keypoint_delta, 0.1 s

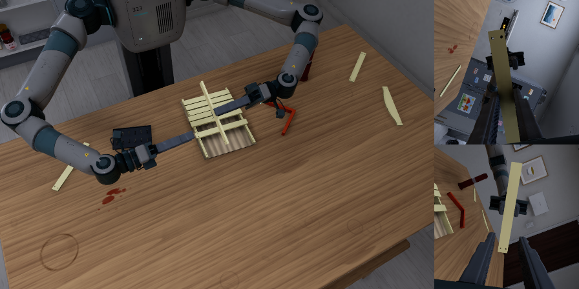R -72 892 642, 89 0 46, 23 -87 -44, 38. L 16 873 726, -89 0 -46, 23 -86 -45, 23. Base. Camera 1133, 2 82 57, 100 -2 0

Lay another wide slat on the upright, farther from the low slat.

R531506502501500500501500499 L500500500499504502501496498 B500500500
